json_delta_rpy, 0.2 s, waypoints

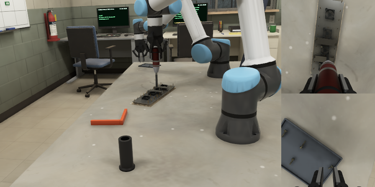R 615 -715 56, -6 6 -100, 97 22 -5, 17. L 409 -50 204, 0 -1 -100, 98 -18 1, 36. Camera 209 1367 463, 19 -93 -31, -98 -18 -5

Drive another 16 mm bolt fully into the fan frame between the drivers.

{"right": {"position": {"x": 2.4, "y": -1.6, "z": -4.0}, "rotation": {"roll": 9.9, "pitch": 3.4, "yaw": 29.7}}, "left": {"position": {"x": 0.1, "y": 0.0, "z": -2.0}, "rotation": {"roll": 0.2, "pitch": 0.3, "yaw": 0.4}, "grip": 0.31}}
